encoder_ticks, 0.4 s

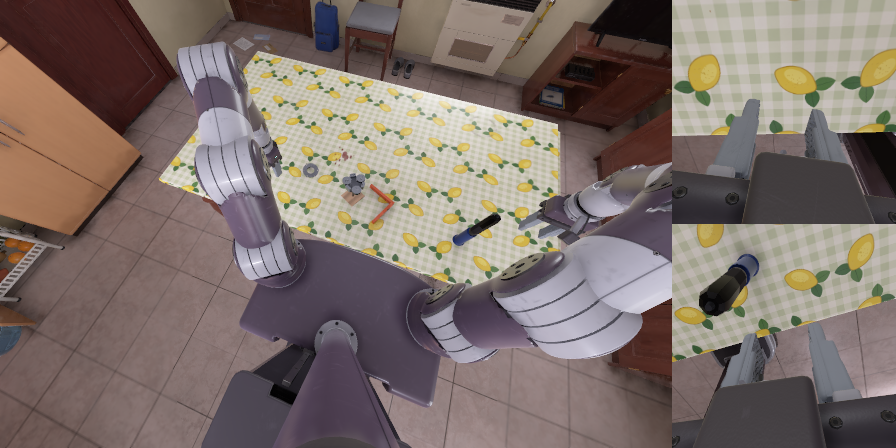R joints 35 15 31 89 0 44 -28, 389 -420 293, 1 0 -100, -12 -99 0, 42. L joints 35 37 24 93 0 25 -48, 389 417 164, 1 1 -100, -22 -98 -1, 43. Torso joints 784. Base. Camera -4 16 874, 35 13 -93, 35 -94 0
2446,2222,2400,3059,2052,2554,1728,42,2447,2473,2326,3107,2050,2332,1504,43,784,0,0,2048

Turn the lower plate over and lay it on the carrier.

2443,2219,2401,3062,2051,2553,1732,42,2450,2476,2325,3104,2052,2334,1500,43,784,0,66,2048
